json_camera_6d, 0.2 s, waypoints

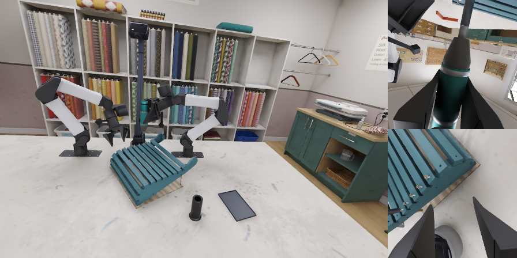R -406 71 925, 38 92 -8, -92 38 -7, 62. L -263 -41 900, -69 42 -58, 72 33 -61, 37. Camera 556, 11 -92 -37
{"right": {"position": [-0.406, 0.071, 0.925], "rotation": [0.034, -0.102, -0.994, -0.924, 0.376, -0.070], "gripper": 0.062}, "left": {"position": [-0.263, -0.041, 0.900], "rotation": [0.066, 0.845, 0.531, 0.717, 0.330, -0.614], "gripper": 0.037}}

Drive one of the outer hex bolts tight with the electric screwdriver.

{"right": {"position": [-0.406, 0.071, 0.925], "rotation": [0.034, -0.102, -0.994, -0.924, 0.377, -0.070], "gripper": 0.062}, "left": {"position": [-0.264, -0.040, 0.900], "rotation": [0.070, 0.844, 0.532, 0.716, 0.329, -0.616], "gripper": 0.027}}
